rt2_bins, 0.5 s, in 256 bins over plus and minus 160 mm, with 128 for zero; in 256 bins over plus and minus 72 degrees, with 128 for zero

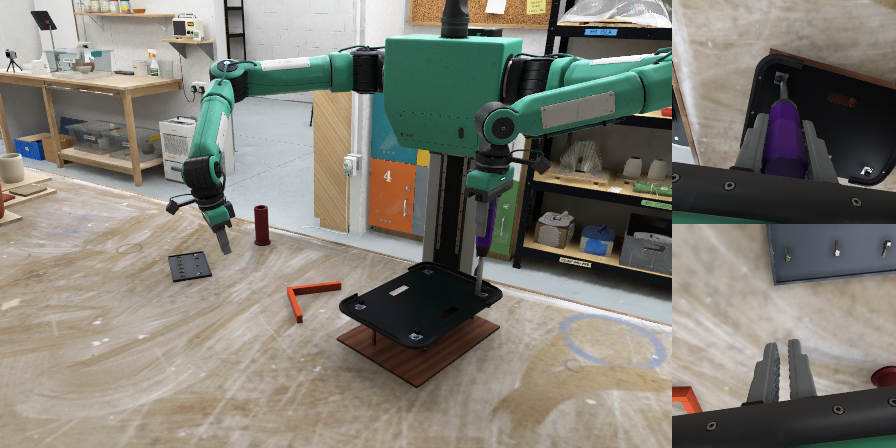R 609 -359 72, -17 11 -98, -55 -83 0, 10. L 525 259 234, 0 1 -100, 98 -18 0, 29. Base. Camera 1539 509 650, -80 -47 -38, -51 86 1

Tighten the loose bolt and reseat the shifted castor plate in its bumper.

0 115 53 111 131 132 122 226 128 128 128 128 128 128 212 128 128 128
